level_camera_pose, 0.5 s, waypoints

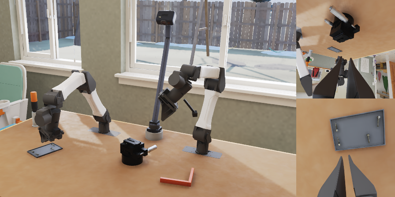R -498 642 1434, -24 96 12, 63 6 77, 13. L 82 494 1371, -69 72 6, -10 -1 -100, 17. Camera 728, 1 28 96, 100 -2 0
R375661609476596512563506577013 L520623593431572506490499400017

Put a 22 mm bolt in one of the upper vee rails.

R368670608471594520559501581013 L528623597421561498502499400017
